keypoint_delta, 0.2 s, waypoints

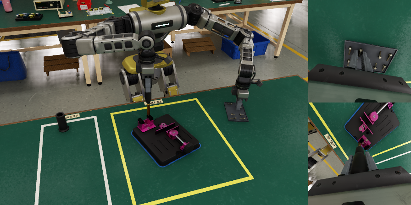R -28 614 936, 0 100 0, 7 0 -100, 34. L 426 826 1074, 1 100 0, -11 0 -99, 12. Base. Camera 841, 0 60 80, 100 0 0

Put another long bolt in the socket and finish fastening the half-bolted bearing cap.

R500505500501501490499501510 L500500500502500511499500488 B500500500
